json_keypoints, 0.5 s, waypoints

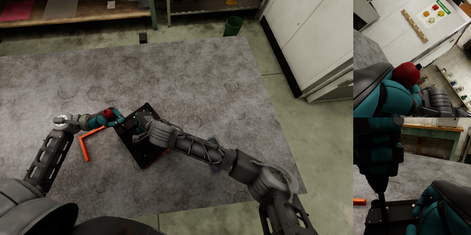R 326 267 93, -30 39 -87, 80 61 0, 7, tips 18 31 106, 18 63 108, 6 44 74, -10 40 66. L 284 258 230, -17 -98 2, -98 17 0, 0, tips 35 -64 103, 20 -38 68, 6 -37 68, -9 -34 62. Base. Camera 211 22 737, 33 14 -93, 40 -92 0
{"right": {"points": [362.7, 219.6, 197.5, 315.9, 258.9, 93.4, 337.1, 275.1, 93.4], "thumb": [17.7, 31.5, 106.4], "index": [18.0, 62.9, 107.8], "middle": [6.0, 43.5, 73.8], "ring": [-10.2, 39.8, 65.6]}, "left": {"points": [305.3, 376.2, 226.9, 274.5, 259.8, 229.6, 294.2, 256.3, 229.7], "thumb": [35.4, -64.3, 102.8], "index": [20.4, -38.2, 68.0], "middle": [5.9, -37.0, 67.7], "ring": [-9.2, -34.1, 61.7]}, "base": [0.0, 0.0, 0.000]}

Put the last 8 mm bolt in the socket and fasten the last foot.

{"right": {"points": [362.7, 219.4, 197.8, 316.1, 258.7, 93.6, 336.9, 274.6, 93.6], "thumb": [18.2, 31.5, 107.2], "index": [18.0, 62.7, 107.7], "middle": [5.7, 43.9, 73.8], "ring": [-10.2, 40.4, 65.5]}, "left": {"points": [305.2, 376.7, 221.5, 274.3, 260.4, 225.0, 293.9, 256.9, 225.0], "thumb": [33.9, -66.6, 101.1], "index": [21.1, -46.1, 56.9], "middle": [5.6, -43.9, 57.5], "ring": [-10.1, -42.4, 55.2]}, "base": [-0.6, -0.6, 0.000]}
